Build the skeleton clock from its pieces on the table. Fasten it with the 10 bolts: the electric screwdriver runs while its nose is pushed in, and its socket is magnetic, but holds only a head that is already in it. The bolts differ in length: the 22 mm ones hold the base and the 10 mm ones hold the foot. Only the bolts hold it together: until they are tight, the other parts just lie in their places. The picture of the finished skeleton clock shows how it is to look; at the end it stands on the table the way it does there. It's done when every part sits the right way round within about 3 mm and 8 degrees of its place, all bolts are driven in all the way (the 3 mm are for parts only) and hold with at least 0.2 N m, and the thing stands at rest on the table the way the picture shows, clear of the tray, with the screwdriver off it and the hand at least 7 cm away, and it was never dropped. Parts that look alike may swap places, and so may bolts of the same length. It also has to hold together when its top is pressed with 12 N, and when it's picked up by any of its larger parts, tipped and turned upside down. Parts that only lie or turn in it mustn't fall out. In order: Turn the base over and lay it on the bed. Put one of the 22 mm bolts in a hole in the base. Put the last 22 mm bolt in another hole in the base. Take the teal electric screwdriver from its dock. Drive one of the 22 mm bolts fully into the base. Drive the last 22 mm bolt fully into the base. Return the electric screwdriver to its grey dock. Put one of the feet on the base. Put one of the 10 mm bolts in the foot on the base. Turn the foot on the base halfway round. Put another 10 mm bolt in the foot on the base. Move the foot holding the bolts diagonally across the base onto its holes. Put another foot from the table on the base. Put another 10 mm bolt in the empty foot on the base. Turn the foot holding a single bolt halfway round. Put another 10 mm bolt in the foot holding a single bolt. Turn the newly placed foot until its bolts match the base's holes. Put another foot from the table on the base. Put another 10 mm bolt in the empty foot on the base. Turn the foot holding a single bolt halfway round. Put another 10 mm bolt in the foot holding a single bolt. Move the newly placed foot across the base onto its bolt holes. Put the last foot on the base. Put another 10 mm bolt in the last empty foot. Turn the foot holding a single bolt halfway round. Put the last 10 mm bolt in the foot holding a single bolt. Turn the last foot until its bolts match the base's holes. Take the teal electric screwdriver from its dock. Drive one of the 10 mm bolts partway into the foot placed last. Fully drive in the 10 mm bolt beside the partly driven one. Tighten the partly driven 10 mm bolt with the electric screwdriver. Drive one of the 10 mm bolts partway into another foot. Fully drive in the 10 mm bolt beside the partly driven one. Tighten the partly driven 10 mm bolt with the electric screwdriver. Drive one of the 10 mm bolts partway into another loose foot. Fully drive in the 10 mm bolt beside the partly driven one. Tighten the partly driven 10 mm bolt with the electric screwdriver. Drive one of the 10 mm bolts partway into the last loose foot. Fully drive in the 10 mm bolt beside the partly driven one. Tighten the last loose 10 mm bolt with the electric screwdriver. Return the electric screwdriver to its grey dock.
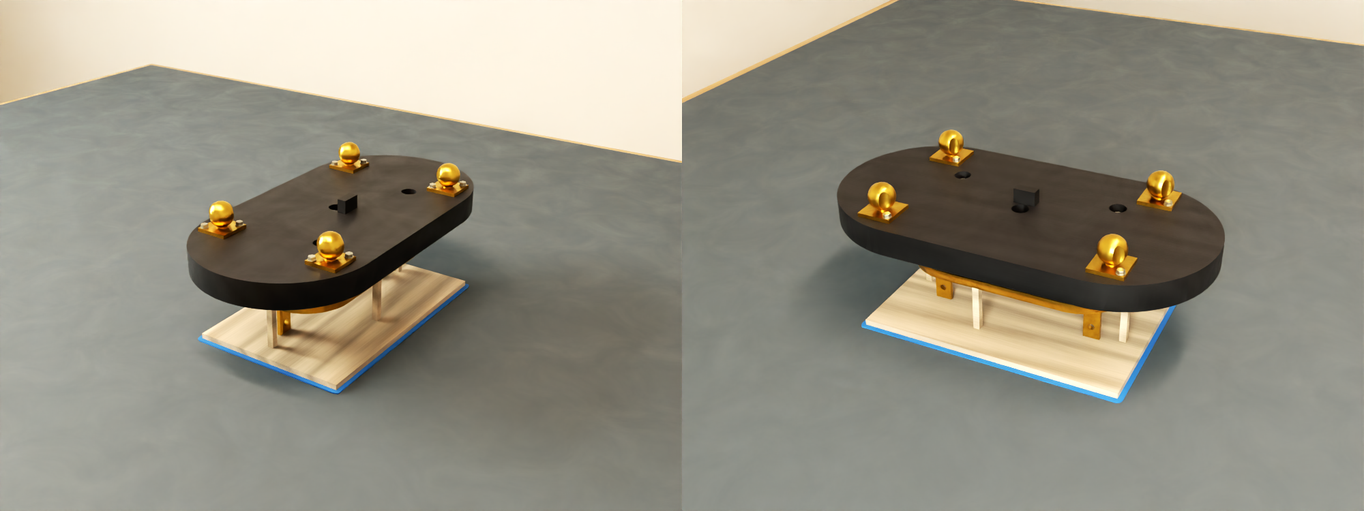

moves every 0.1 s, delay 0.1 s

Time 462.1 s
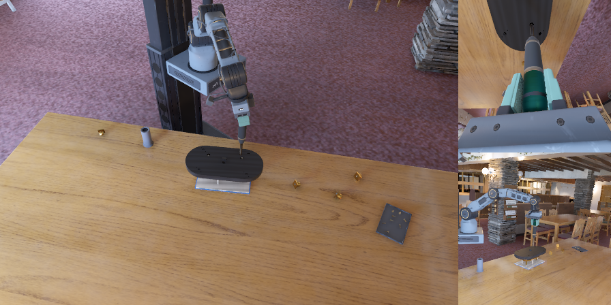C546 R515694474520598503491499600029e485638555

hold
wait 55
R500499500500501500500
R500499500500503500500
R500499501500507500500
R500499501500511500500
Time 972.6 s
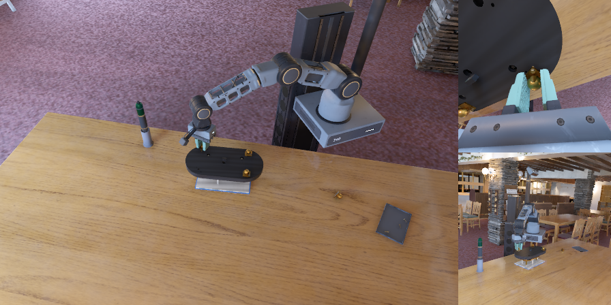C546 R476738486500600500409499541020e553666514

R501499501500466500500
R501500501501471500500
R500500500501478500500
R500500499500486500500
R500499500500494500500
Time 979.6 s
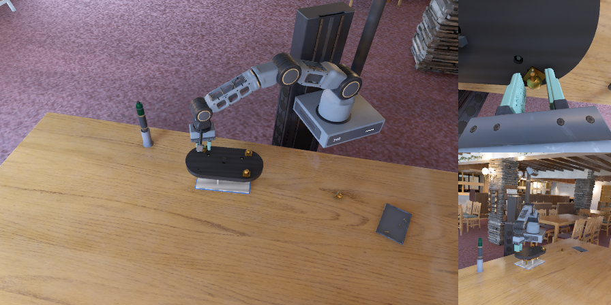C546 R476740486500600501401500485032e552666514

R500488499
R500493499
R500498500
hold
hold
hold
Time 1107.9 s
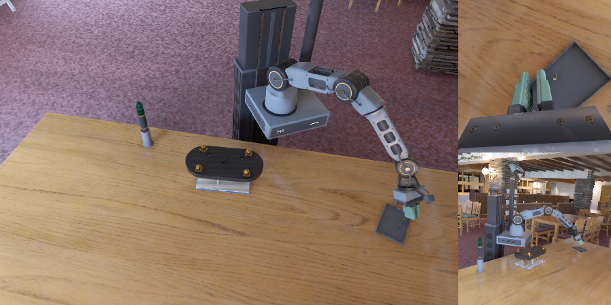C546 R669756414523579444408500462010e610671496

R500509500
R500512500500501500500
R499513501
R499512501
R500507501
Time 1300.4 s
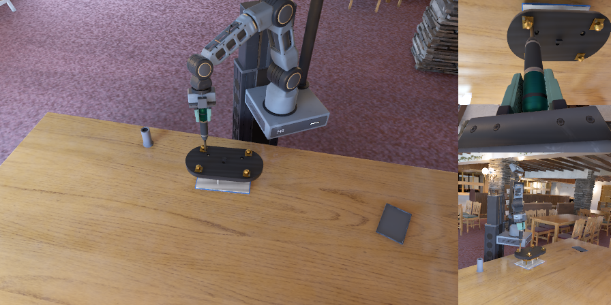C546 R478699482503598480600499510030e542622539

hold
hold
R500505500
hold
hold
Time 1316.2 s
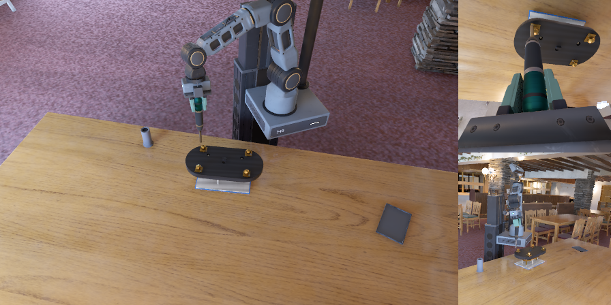C546 R474692489505598481597500523030e542622541

R502509497
R501509499
R500506500
R499503500
R500502501
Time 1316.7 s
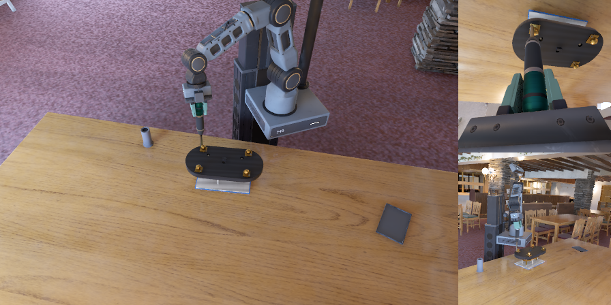C546 R474697487505598481597500523030e541622540

hold
R500499500
hold
hold
hold
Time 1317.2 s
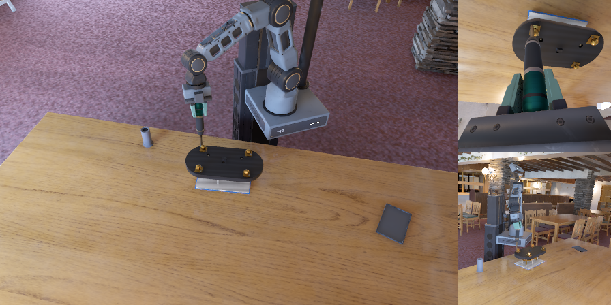C546 R474697488505598481597500523030e541622540

hold
hold
hold
hold
hold
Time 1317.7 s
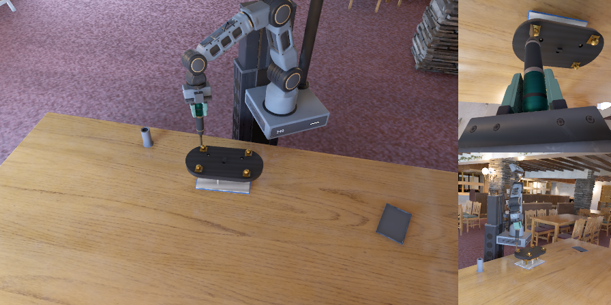C546 R474697488505598481597500523030e541622539

hold
hold
hold
hold
hold
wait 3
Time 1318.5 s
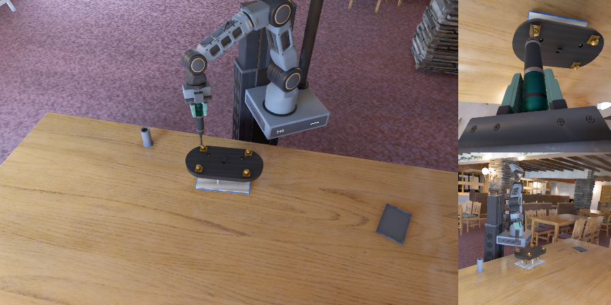C546 R474697488505598481597500523030e541622539

hold
hold
hold
hold
R500501500
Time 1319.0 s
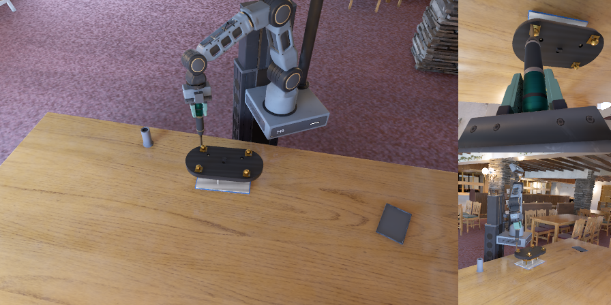C546 R474697488505598481597500523030e541622539

R501503500
R501506500
hold
hold
R500504500
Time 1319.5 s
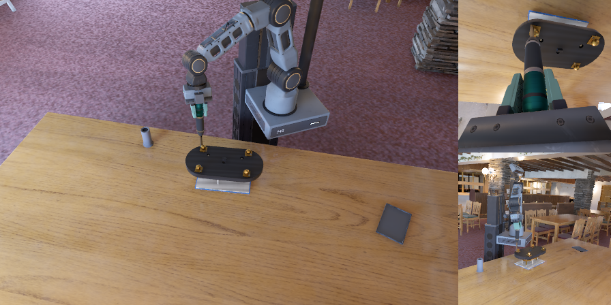C546 R474698488504598480597500523030e541622539

hold
hold
R500504500
hold
R500505500
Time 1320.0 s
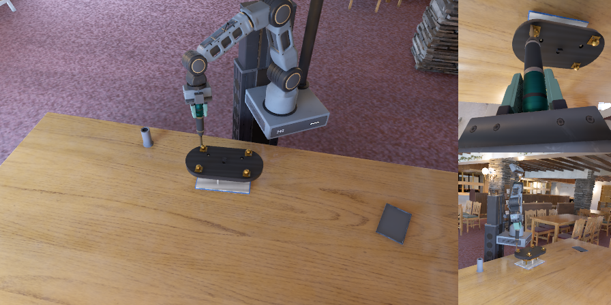C546 R474698488505598480597500523030e541622539

hold
hold
hold
hold
hold
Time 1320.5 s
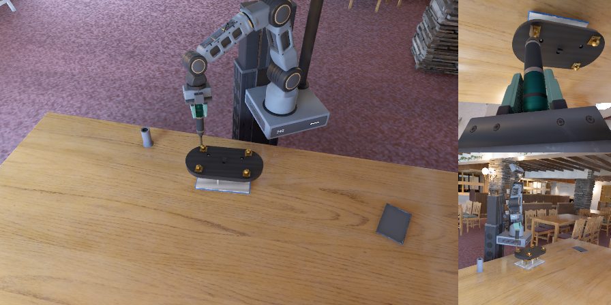C546 R474699488505598480597500523030e540622539

hold
R500505500
hold
hold
hold
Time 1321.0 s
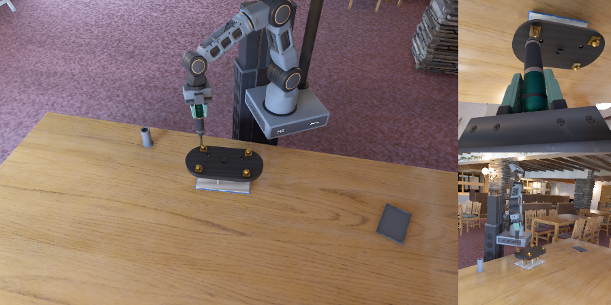C546 R474699488505598480597500523030e540622539

hold
hold
R500505500
hold
hold
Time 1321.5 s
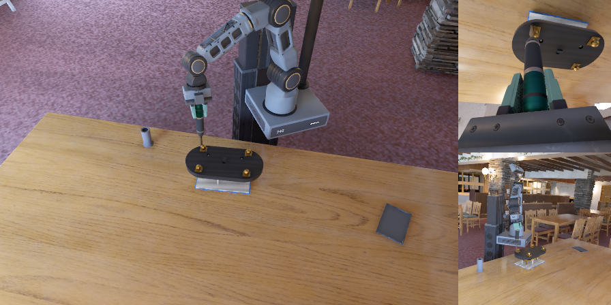C546 R474699488505598480597500523030e540622539

hold
hold
hold
hold
hold
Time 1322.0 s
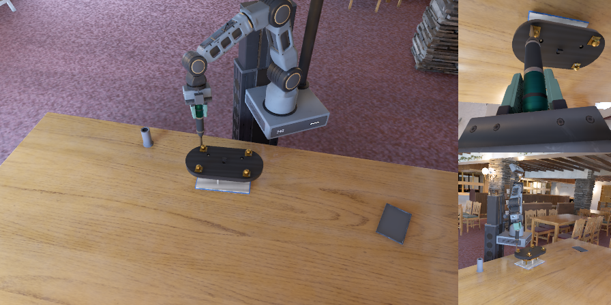C546 R474699488505598480597500523030e540622539

R501505500
hold
R500505500
hold
hold
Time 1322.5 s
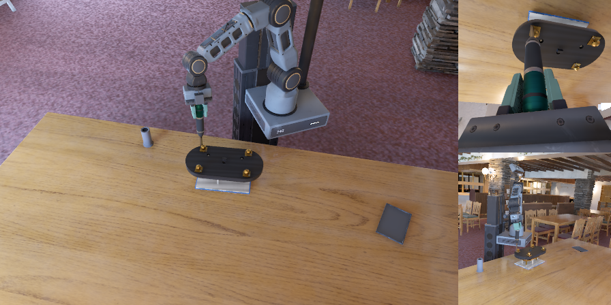C546 R474699488505598480597500523030e540622539

hold
hold
hold
hold
hold
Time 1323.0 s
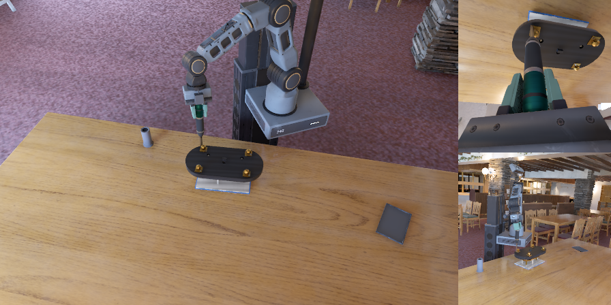C546 R474699488505598480597500523030e540622539

hold
hold
hold
hold
R500502500
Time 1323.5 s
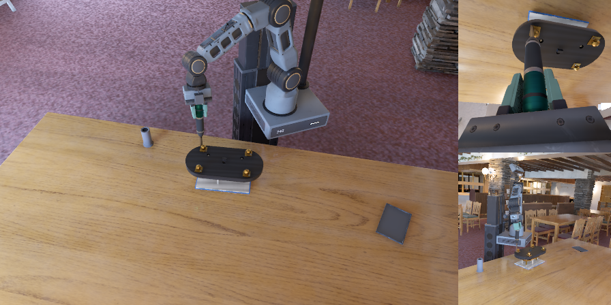C546 R474699488505598480597500523030e540622539

R500499500
R501495500
R501491500
R500487501
R500487502
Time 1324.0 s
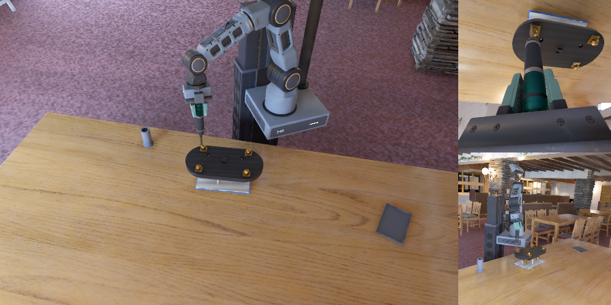C546 R474697488505598481597500523030e541622540

R499491503
R498494503
R499497502
R500499501
hold
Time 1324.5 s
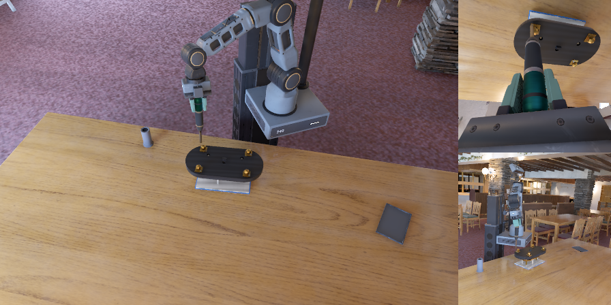C546 R474693489505598481597500523030e542622541

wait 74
R500498500
R500495500
R499493495500502500500
R498494482500506500500
R496497468500509499500
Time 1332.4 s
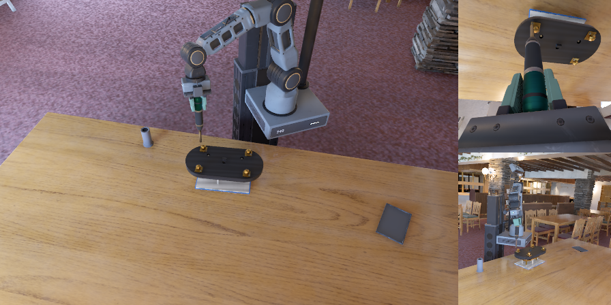C546 R473691487504598480598500520030e542622540

R495499459500511500500
R495499457500512500500
R496499458500512500500
R496501465500510500500
R498504482
